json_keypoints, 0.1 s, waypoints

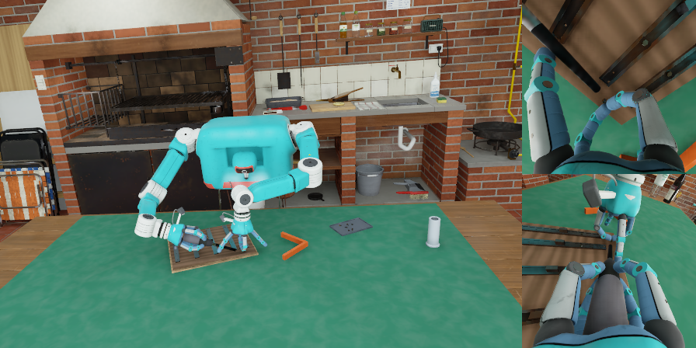R 543 -102 831, -15 91 -39, 88 -6 -47, 23, tips 0 -17 123, 17 0 123, 0 19 122, -19 0 123. L 521 41 784, 3 -9 -100, -92 -39 0, 0, tips 0 5 111, 87 0 116, 0 -6 111, -91 0 113. Base. Camera 1813 334 1543, -93 -14 -33, -13 99 -7
{"right": {"points": [560.6, -211.0, 877.3, 524.0, -100.5, 841.1, 561.5, -102.9, 821.0], "thumb": [0.0, -16.8, 123.0], "index": [17.0, 0.0, 122.7], "middle": [0.0, 19.2, 122.4], "ring": [-18.9, 0.0, 123.1]}, "left": {"points": [516.6, 51.8, 903.0, 511.4, 37.6, 783.5, 529.8, 45.3, 783.5], "thumb": [0.0, 5.3, 110.6], "index": [86.6, 0.0, 115.6], "middle": [0.0, -6.0, 110.7], "ring": [-90.7, 0.0, 113.4]}, "base": [0.0, 0.0, 0.000]}

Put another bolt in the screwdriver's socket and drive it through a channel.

{"right": {"points": [560.3, -210.0, 877.1, 530.0, -99.8, 838.0, 554.9, -101.3, 824.6], "thumb": [1.0, 5.2, 109.3], "index": [-13.7, -6.0, 101.8], "middle": [6.0, -6.8, 106.9], "ring": [7.1, -5.0, 107.1]}, "left": {"points": [516.7, 51.8, 895.0, 511.4, 37.5, 775.6, 529.8, 45.3, 775.5], "thumb": [0.0, 4.2, 109.8], "index": [87.2, 0.0, 115.2], "middle": [0.0, -4.4, 109.1], "ring": [-89.6, 0.0, 114.2]}, "base": [-0.2, 0.0, 0.000]}
